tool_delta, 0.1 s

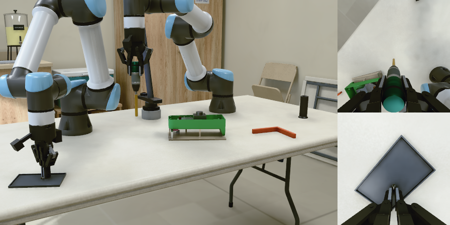R -380 422 1106, 0 100 0, -71 0 70, 5. L -124 146 1417, 0 100 0, -97 0 24, 33. Camera 452, 0 21 98, 100 0 0

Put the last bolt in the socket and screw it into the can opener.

R501500500500500500502 L500500499500500500491
